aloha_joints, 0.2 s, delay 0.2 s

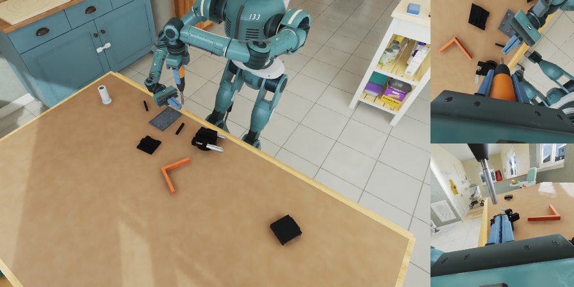R joints 36 41 -57 81 -28 50 -105, 487 -72 138, 14 99 -3, 99 -14 0, 3. L joints 99 2 -82 70 -84 101 0, 484 -44 313, 0 0 -100, -93 -37 0, 36. Torso joints 397. Base. Camera 1117 650 1019, -50 -40 -77, -63 78 0
[1.727, 0.042, -1.431, 1.215, -1.474, 1.765, 0.001, 0.32, 0.636, 0.717, -1.001, 1.414, -0.487, 0.878, -1.835, 0.02, 0.397, 0.000, 0.000, 0.000]

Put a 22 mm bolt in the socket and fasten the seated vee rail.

[1.715, 0.030, -1.440, 1.206, -1.485, 1.748, 0.000, 0.23, 0.651, 0.717, -1.024, 1.422, -0.474, 0.862, -1.839, 0.00, 0.396, 0.000, 0.000, 0.000]
